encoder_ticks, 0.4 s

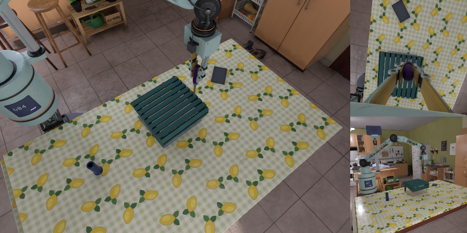R joints -53 52 64 0 64 139, 624 786 356, 0 0 -100, 100 7 0, 30. Torso joints 232. Base. Camera 1076 345 1050, -41 29 -87, 57 82 0
1445,2643,2774,2046,2773,3633,30,232,0,0,2048

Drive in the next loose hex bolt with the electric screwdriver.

1444,2645,2770,2046,2775,3634,0,232,0,0,2048
